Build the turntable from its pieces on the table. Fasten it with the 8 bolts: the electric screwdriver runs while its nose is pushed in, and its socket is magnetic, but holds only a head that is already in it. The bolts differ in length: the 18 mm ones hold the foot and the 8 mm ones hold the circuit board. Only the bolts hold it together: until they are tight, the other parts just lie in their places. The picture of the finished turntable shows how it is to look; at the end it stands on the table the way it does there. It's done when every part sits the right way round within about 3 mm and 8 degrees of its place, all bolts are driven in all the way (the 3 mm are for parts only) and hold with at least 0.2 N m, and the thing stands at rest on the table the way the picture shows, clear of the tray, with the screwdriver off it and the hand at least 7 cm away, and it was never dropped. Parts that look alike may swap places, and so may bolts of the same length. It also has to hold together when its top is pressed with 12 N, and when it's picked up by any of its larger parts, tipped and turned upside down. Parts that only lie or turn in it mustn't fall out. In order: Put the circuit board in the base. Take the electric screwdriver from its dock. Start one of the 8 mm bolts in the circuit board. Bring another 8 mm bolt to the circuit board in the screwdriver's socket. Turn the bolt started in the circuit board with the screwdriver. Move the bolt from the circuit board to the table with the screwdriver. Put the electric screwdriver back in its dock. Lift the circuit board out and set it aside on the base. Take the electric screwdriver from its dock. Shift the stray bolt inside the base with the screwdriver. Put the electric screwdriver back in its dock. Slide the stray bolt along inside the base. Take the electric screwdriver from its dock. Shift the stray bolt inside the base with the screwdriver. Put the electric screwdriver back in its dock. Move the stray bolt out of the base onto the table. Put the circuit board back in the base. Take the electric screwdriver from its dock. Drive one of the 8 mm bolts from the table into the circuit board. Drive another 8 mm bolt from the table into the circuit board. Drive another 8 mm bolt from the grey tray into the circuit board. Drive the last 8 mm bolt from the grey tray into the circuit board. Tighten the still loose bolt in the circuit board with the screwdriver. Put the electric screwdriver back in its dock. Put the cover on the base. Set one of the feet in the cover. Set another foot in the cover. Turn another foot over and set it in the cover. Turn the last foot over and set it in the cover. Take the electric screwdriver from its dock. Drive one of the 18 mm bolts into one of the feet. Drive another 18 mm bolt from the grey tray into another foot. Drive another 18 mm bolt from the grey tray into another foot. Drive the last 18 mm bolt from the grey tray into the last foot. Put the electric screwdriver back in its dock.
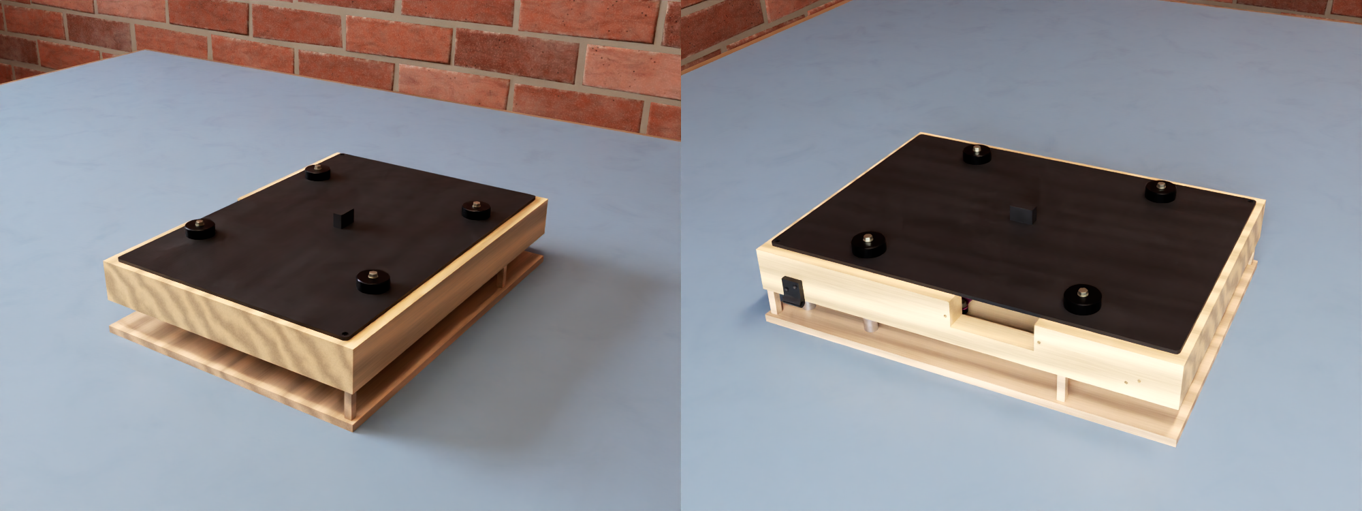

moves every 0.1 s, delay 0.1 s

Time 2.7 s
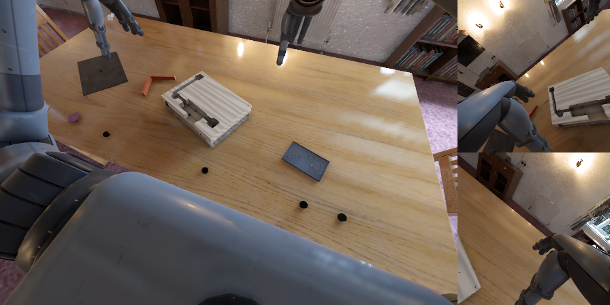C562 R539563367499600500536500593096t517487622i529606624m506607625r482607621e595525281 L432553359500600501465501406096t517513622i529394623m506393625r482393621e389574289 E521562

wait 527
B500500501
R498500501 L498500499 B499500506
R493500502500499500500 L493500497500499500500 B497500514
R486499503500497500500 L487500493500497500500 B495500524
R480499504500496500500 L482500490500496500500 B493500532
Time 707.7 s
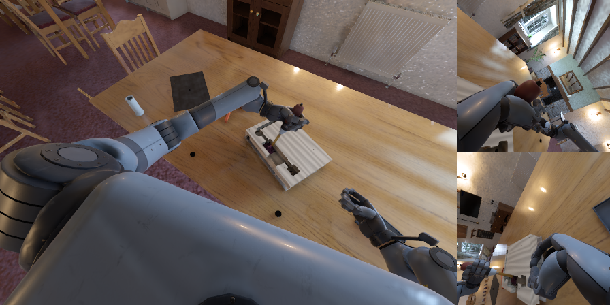C562 R594631281426498567554557562000t518539607i524550609m506543572r487541564e588575159 L562606329535493407408478467000t539441604i524464571m506465570r488468564e450597313 E521562

L501501501i499493485m502490486r500488489
L501501501499500502500i499493485m502490486r500488489
Li499493485m502490486r500488489
Li499493485m502490486r500488489
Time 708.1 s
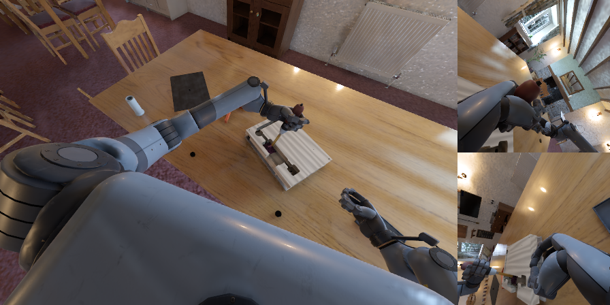C562 R594630281426498567554557562000t518539607i524550609m506543572r487541564e588575159 L562606329535492407408477467000t539441604i524464571m506465570r488468564e450597313 E521562

Li499493485m502490486r500488489
Li499493485m502490486r500488489
Li499493485m502490486r500488489
Li499493485m502490486r500488489
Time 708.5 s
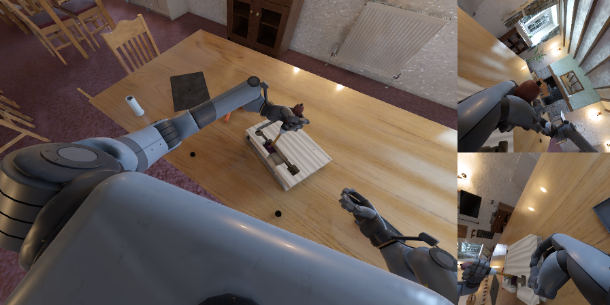C562 R594631281426498567554557562000t518539607i524550609m506543572r487541564e588575159 L562606329535493407408477467000t539441604i524464571m506465570r488468564e450597313 E521562

Li499493485m502490486r500488489
Li499493485m502490486r500488490
Li499493485m502490486r500488490
L501501501i499493485m502490486r500488489
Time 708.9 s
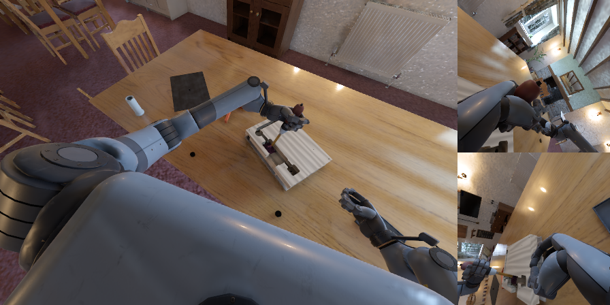C562 R594631281426498567554557562000t518539607i524550609m506543572r487541564e588575159 L562606329535493407408477467000t539441604i524464571m506464570r488468565e450597313 E521562

L501501502i499493485m502490486r500488489
Li499493485m502490486r500488489
L501501501499500501500i499493485m502490486r500488489
Li499493485m502490486r500488489
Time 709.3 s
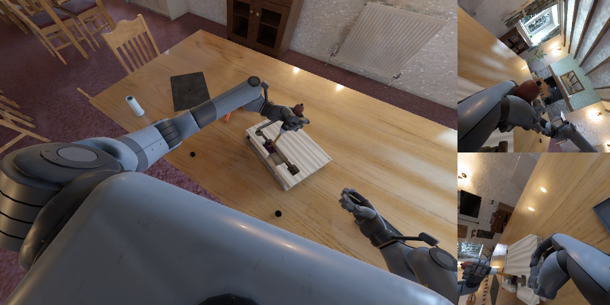C562 R594630281426498567554557562000t518539607i524550609m506543572r487541564e588575159 L563606329535492407409476467000t539441604i524464571m506465570r488468564e450597314 E521562

L500501501i499493485m502490486r500488489
Li499493485m502490486r500488489
Li499493485m502490486r500488489
Li499493485m502490486r500488489
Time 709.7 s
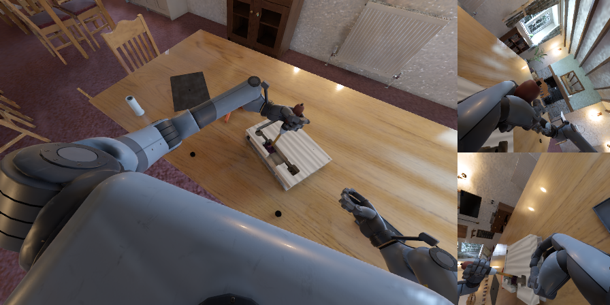C562 R594630281426498567554557562000t518539607i524550609m506543572r487541564e588575159 L563606329535492407409476467000t539441604i524464571m506465570r488468564e450597314 E521562

Li499493485m502490486r500488489
Li499493485m502490486r500488489
Li499493485m502490486r500488489
L501501502499500502500i499493485m502490486r500488489
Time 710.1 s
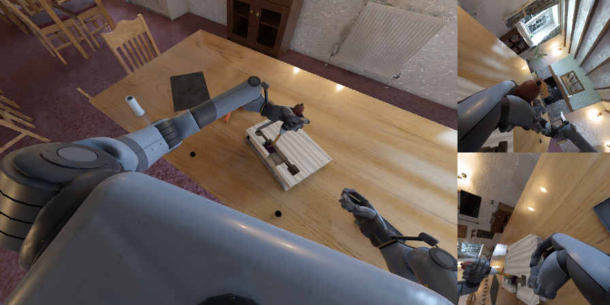C562 R594630281426498567554557562000t518539607i524550609m506543572r487541564e588575159 L563606329535492407409476467000t539441604i524464571m506465570r488468564e450597314 E521562

Li499493485m502490486r500488489
Li499493485m502490486r500488489
Li499493485m502490486r500488489
Li499493485m502490486r500488489
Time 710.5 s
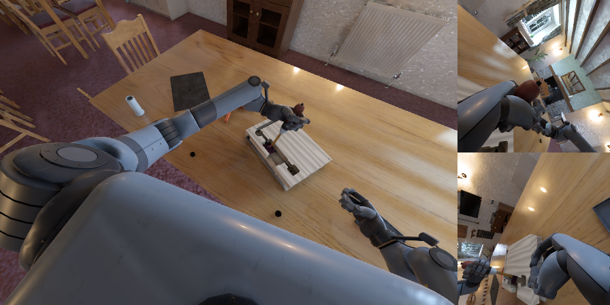C562 R594630281426498567554557562000t518539607i524550609m506543572r487541564e588575159 L563606330536492407409475467000t539441604i524464571m506465570r488468564e451596314 E521562

Li499493485m502490486r500488489
Li499493485m502490486r500488489
Li499493485m502490486r500488489
Li499493485m502490486r500488489
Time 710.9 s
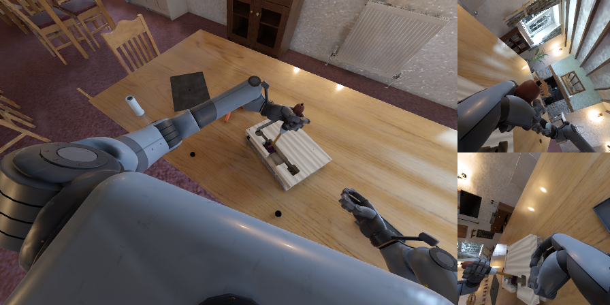C562 R594630281426498567554557562000t518539607i524550609m506543572r487541564e588575159 L563606330536492407409475467000t539441604i524464571m506465570r488468564e451596314 E521562

Li499493485m502490486r500488489
Li499493485m502490486r500488489
L501501501i499493485m502490486r500488489
L502501502499501502500i499493485m502490486r500488489
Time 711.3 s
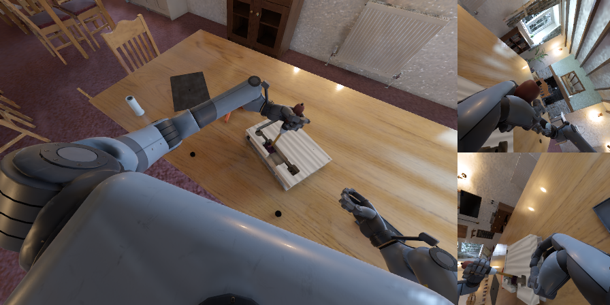C562 R594630281426498567554557562000t518539607i524550609m506543572r487541564e588575159 L563606330536492407409475467000t539441604i524464571m506465570r488468564e451596314 E521562

Li499493485m502490486r500488489
Li499493485m502490486r500488489
Li499493485m502490486r500488489
Li499493485m502490486r500488489
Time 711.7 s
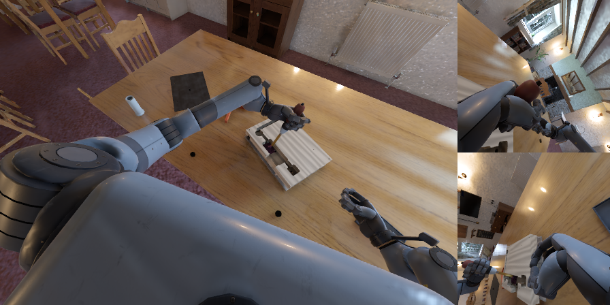C562 R594630281426498567554557562000t518539607i524550609m506543572r487541564e588575159 L563606330536492407409474467000t539441604i524464571m506465570r488468564e451596314 E521562

Li499493485m502490485r500488489
Li499493485m502490485r500488489
Li499493485m502490486r500488489
Li499493485m502490486r500488489
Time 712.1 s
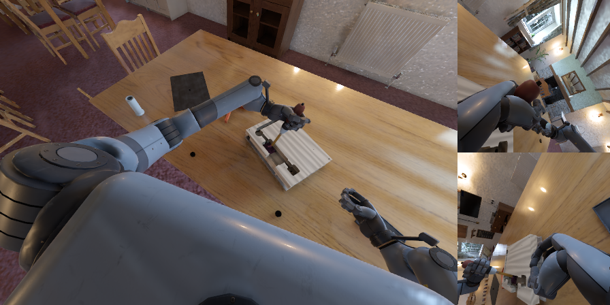C562 R594630281426498567554557562000t518539607i524550609m506543572r487541564e588575159 L563606330536492407409474467000t539441604i524464571m506465570r488468564e451596314 E521562

Li499493485m502490486r500488489
Li499493485m502490486r500488489
Li499493485m502490486r500488489
Li499493485m502490486r500488489
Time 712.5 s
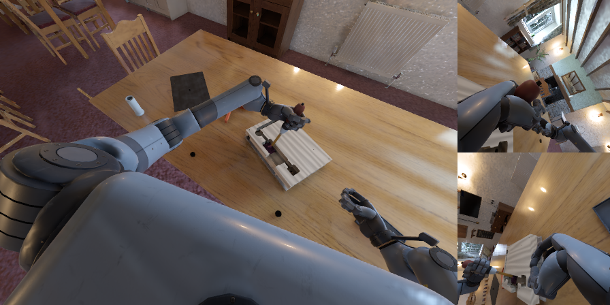C562 R594630281426498567554557562000t518539607i524550609m506543572r487541564e588575159 L563606330536492407409474467000t539441604i524464571m506465570r488468564e451596314 E521562

Li499493485m502490486r500488489
Li499493485m502490486r500488489
Li499493485m502490486r500488489
Li499493485m502490486r500488489
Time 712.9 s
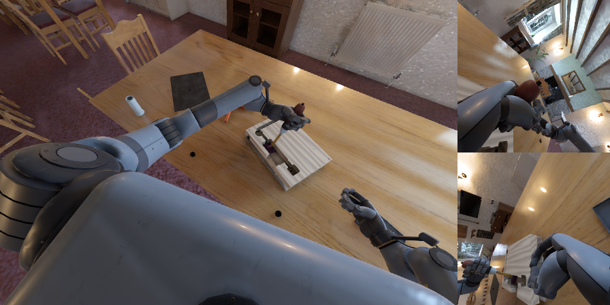C562 R594630281426498567554557562000t518539607i524550609m506543572r487541564e588575159 L563606330536492407409474467000t539441604i524464571m506465570r488468564e451596314 E521562

Li499493485m502490486r500488489
Li499493485m502490486r500488489
Li499493485m502490486r500488489
Li499493485m502490486r500488489
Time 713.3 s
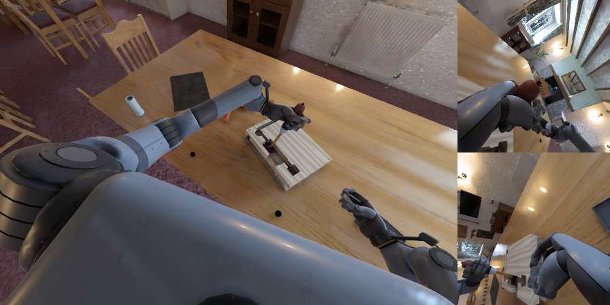C562 R594630281426498567554557562000t518539607i524550609m506543572r487541564e588575159 L563606330536492407409474468000t539441604i524464571m506465570r488468564e451596314 E521562

Li499493485m502490486r500488489
Li499493485m502490486r500488489
Li499493485m502490486r500488489
Li499493485m502490486r500488489
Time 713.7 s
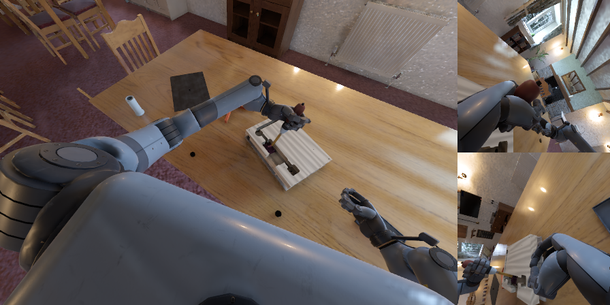C562 R594630281426498567554557562000t518539607i524550609m506543572r487541564e588575159 L563606330536492407409474468000t539441604i524464571m506465570r488468564e451596314 E521562

Li499493485m502490486r500488489
Li499493485m502490486r500488489
Li499493485m502490486r500488489
Li499493485m502490486r500488489
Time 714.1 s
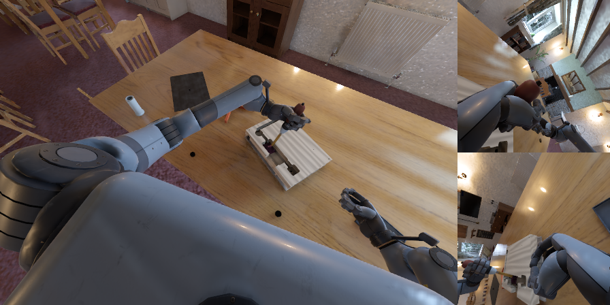C562 R594630281426498567554557562000t518539607i524550609m506543572r487541564e588575159 L563606330535492407409474468000t539441604i524464571m506465570r488468564e451596314 E521562

Li499493485m502490486r500488489
Li499493485m502490486r500488489
Li499493485m502490486r500488489
Li499493485m502490486r500488489
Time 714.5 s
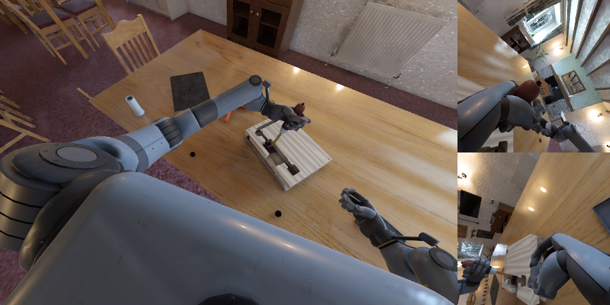C562 R594630281426498567554557562000t518539607i524550609m506543572r487541564e588575159 L563606330535492407409474468000t539441604i524464571m506465570r488468564e451596314 E521562

Li499493485m502490486r500488489
Li499493485m502490486r500488489
Li499493485m502490486r500488489
Li499493485m502490486r500488489
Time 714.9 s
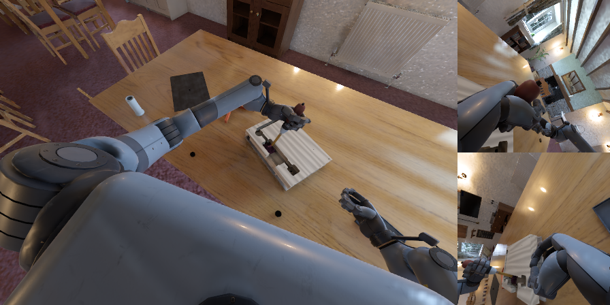C562 R594630281426498567554557562000t518539607i524550609m506543572r487541564e588575159 L563606330535492407409474468000t539441604i524464571m506465570r488468564e451596314 E521562

Li499493485m502490486r500488490
Li499493485m502490486r500488489
Li499493485m502490486r500488489
Li499493485m502490486r500488489
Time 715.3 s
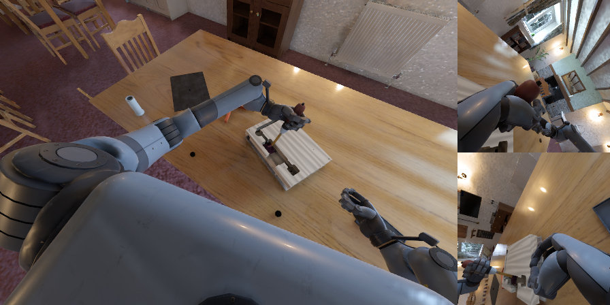C562 R594630281426498567554557562000t518539607i524550609m506543572r487541564e588575159 L563606330535492407409474468000t539441604i524464571m506465570r488468565e451596314 E521562

Li499493485m502490486r500488489
Li499493485m502490486r500488490
L499501500i499493485m502490486r500488490
Li499493485m502490486r500488490
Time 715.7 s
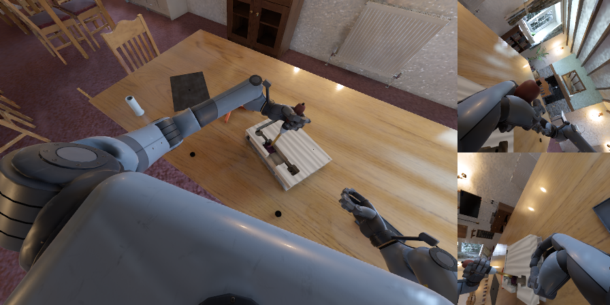C562 R594631281426498567554557562000t518539607i524550609m506543572r487541564e588575159 L563606330535492407409473468000t539441604i524464571m506465570r488468565e451596314 E521562

Li499493485m502490486r500488489
Li499493485m502490486r500488489
Li499493485m502490486r500488489
Li499493485m502490486r500488489
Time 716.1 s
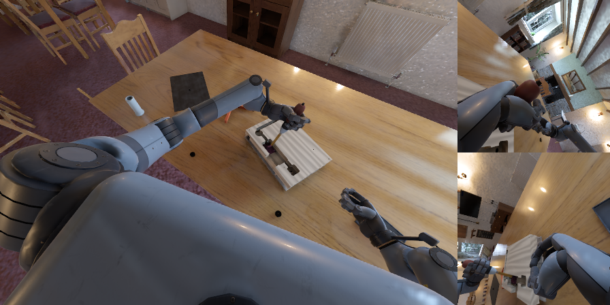C562 R594631281426498567554557562000t518539607i524550609m506543572r487541564e588575159 L563606330535492407409473468000t539441604i524464571m506465570r488468564e451596314 E521562

Li499493485m502490486r500488490
Li499493485m502490486r500488490
Li499493485m502490486r500488490
Li499493485m502490486r500488489
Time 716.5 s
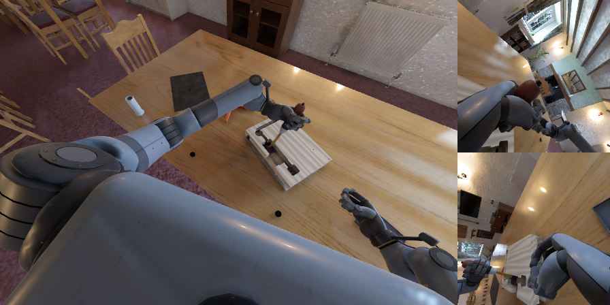C562 R594631281426498567554557562000t518539607i524550609m506543572r487541564e588575159 L563606330535492407409473468000t539441604i524464571m506465570r488468565e451596314 E521562

Li499493485m502490486r500488489
Li499493485m502490487r500488489
Li499493485m502490487r500488490
Li499493485m502490487r500488490
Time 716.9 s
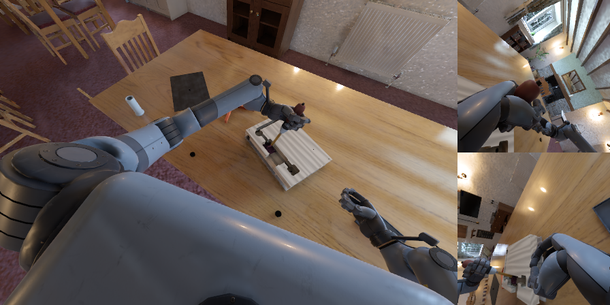C562 R594631281426498567554557562000t518539607i524550609m506543572r487541564e588575159 L563606330535492407409473468000t539441604i524464571m506464570r488468564e451596314 E521562

Li499493485m502490486r500488489
Li499493485m502490486r500488489
Li499493485m502490486r500488489
Li499493485m502490486r500488489
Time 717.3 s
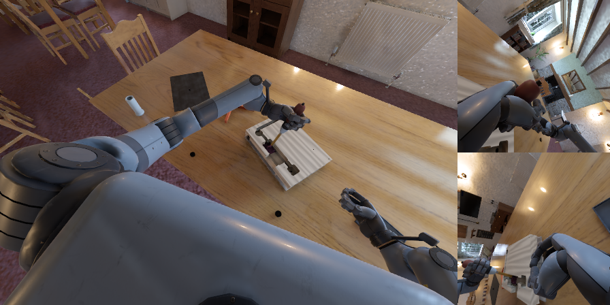C562 R594631281426498567554557562000t518539607i524550609m506543572r487541564e588575159 L563606330535492407409473468000t539441604i524464571m506464570r488468564e451596314 E521562

Li499493485m502490486r500488489
Li499493485m502490486r500488489
Li499493485m502490486r500488489
Li499493485m502490486r500488489
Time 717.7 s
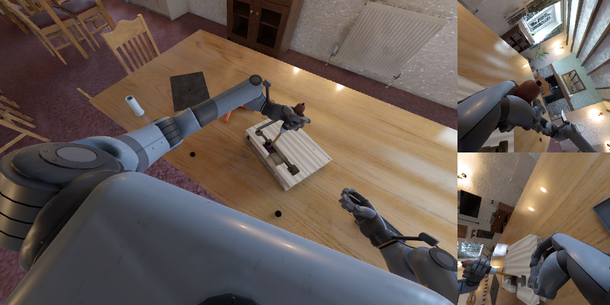C562 R594631281426498567554557562000t518539607i524550609m506543572r487541564e588575159 L563606330535492407409473468000t539441604i524464571m506464570r488468564e451596314 E521562

Li499493485m502490486r500488490
Li499493485m502490486r500488490
Li499493485m502490486r500488490
Li499493485m502490486r500488489
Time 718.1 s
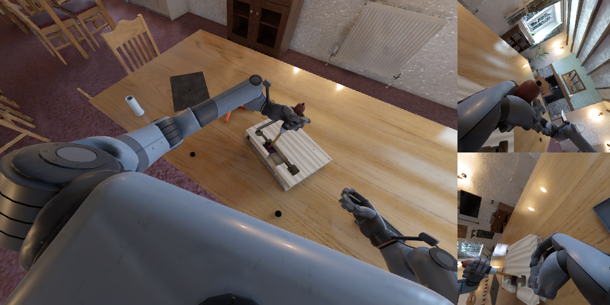C562 R594631281426498567554557562000t518539607i524550609m506543572r487541564e588575159 L563606330535492407409473468000t539441604i524463571m506464570r488468565e451596314 E521562

Li499493485m502490486r500488489
Li499493485m502490486r500488489
Li499493485m502490486r500488489
Li499493485m502490486r500488489
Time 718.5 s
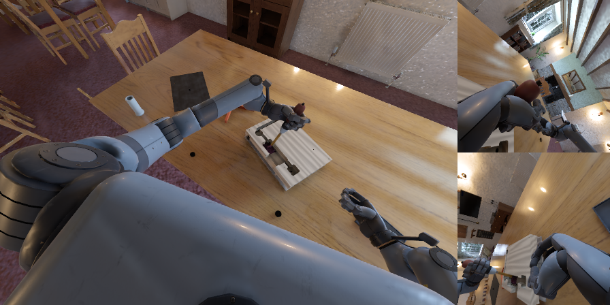C562 R594631281426498567554557562000t518539607i524550609m506543572r487541564e588575159 L563606330535492407409473468000t539441604i524464571m506464570r488468564e451596314 E521562

Li499493485m502490486r500488489
Li499493485m502490486r500488489
Li499493485m502490486r500488489
Li499493485m502490486r500488490
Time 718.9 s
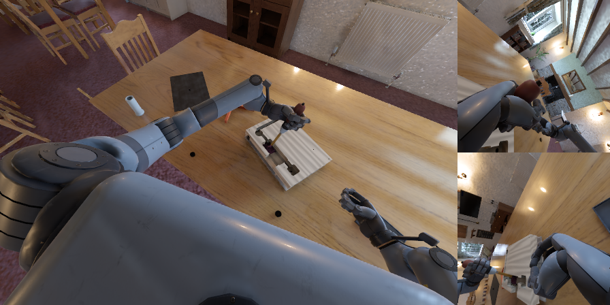C562 R594631281426498567554557562000t518539607i524550609m506543572r487541564e588575159 L563606330535492407409473468000t539441604i524464571m506464570r488468564e451596314 E521562

Li499493485m502490486r500488490
Li499493485m502490486r500488490
Li499493485m502490486r500488489
Li499493485m502490486r500488489
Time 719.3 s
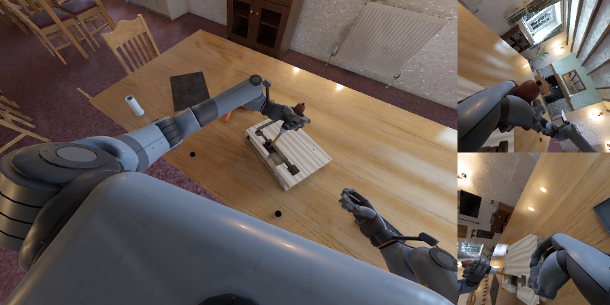C562 R594631281426498567554557562000t518539607i524550609m506543572r487541564e588575159 L563606330535492407409473468000t539441604i524463571m506464570r488468565e451596314 E521562

Li499493485m502490486r500488489
Li499493485m502490486r500488489
Li499493485m502490486r500488489
Li499493485m502490486r500488489
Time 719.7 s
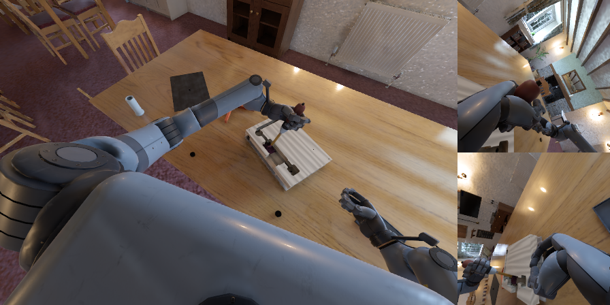C562 R594631281426498567554557562000t518539607i524550609m506543572r487541564e588575159 L563606330535492407409473468000t539441604i524464571m506464570r488468564e451596314 E521562

Li499493485m502490486r500488489
Li499493485m502490486r500488490
Li499493485m502490486r500488490
Li499493485m502490486r500488490
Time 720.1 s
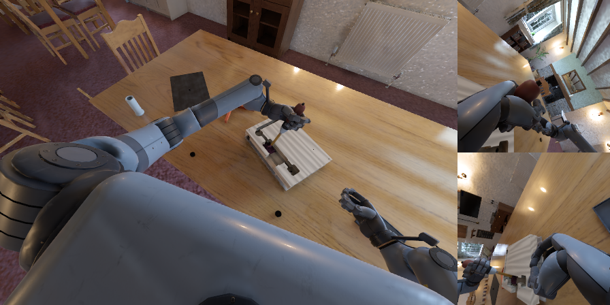C562 R594631281426498567554557562000t518539607i524550609m506543572r487541564e588575159 L563606330535492407409473468000t539441604i524464571m506464570r488468565e451596314 E521562

Li499493485m502490486r500488489
Li499493485m502490486r500488489
L498501499500499498500i499493485m502490486r500488489
L496500498501499497500i499493485m502490486r500488489
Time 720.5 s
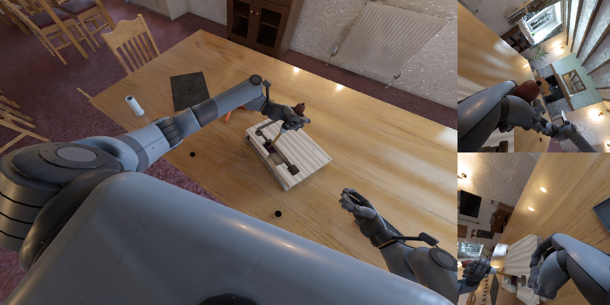C562 R594631281426498567554557562000t518539607i524550609m506543572r487541564e588575159 L563606330535492407409474468000t539441604i524463571m506465570r488469564e451596314 E521562

L495500497501500497500i499493485m502490486r500488490
L495500497501500497500i499493485m502490486r500488490
L495501498501500497500i499493485m502490486r500488490
L496501498501500497500i499493485m502490486r500488490
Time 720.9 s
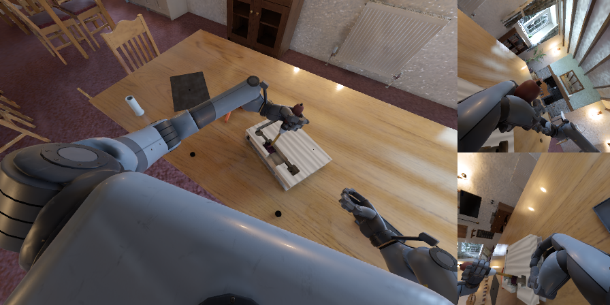C562 R594631281426498567554557562000t518539607i524550609m506543572r487541564e588575159 L561606329535494406408479467000t539441604i524463571m506464570r488468565e449597313 E521562

L497501499i499493485m502490486r500488489
Li499493485m502490486r500488489
L499501500i499493485m502490486r500488489
Li499493485m502490486r500488489
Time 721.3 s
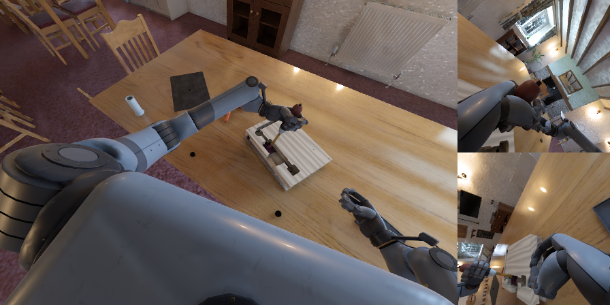C562 R594631281426498567554557562000t518539607i524550609m506543572r487541564e588575159 L561606328535494406408480467000t539441604i524464571m506464570r488468564e449597313 E521562

Li499493485m502490486r500488490
Li499493485m502490486r500488490
Li499493485m502490486r500488489
Li499493485m502490486r500488489
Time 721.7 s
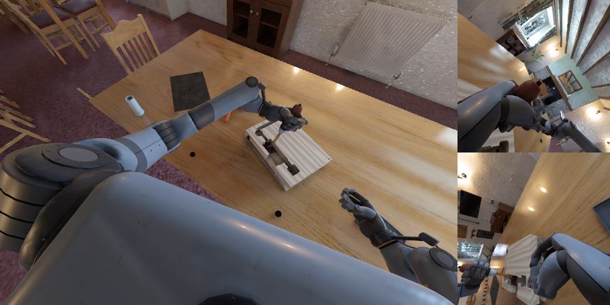C562 R594631281426498567554557562000t518539607i524550609m506543572r487541564e588575159 L561606328535494406408481467000t539441604i524464571m506464570r488468565e449598313 E521562

Li499493485m502490486r500488489
L499500499500500499500i499493485m502490486r500488489
L497500498i499493485m502490486r500488489
L497500498501499498500i499493485m502490486r500488490
